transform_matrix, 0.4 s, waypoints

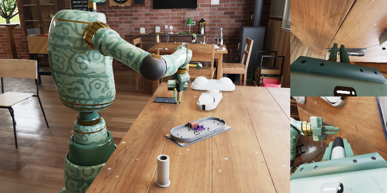R 456 -188 185, 20 53 -82, 6 -84 -53, 30. L 490 -99 68, -23 -63 -74, 94 -34 0, 10. Base. Camera -52 -1305 542, 26 91 -32, 96 -29 -2
right matrix: 0.979 0.056 0.196 0.456 -0.059 -0.843 0.534 -0.188 0.195 -0.535 -0.822 0.185; gripper: 0.030
left matrix: 0.253 0.939 -0.231 0.490 0.698 -0.343 -0.629 -0.099 -0.670 -0.002 -0.742 0.068; gripper: 0.010
base: 0.000 0.000 0.000

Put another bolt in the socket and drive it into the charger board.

right matrix: 0.958 0.281 0.060 0.478 0.254 -0.926 0.279 -0.272 0.134 -0.252 -0.959 0.211; gripper: 0.000
left matrix: 0.537 0.801 -0.265 0.504 0.644 -0.592 -0.484 -0.047 -0.545 0.089 -0.834 0.076
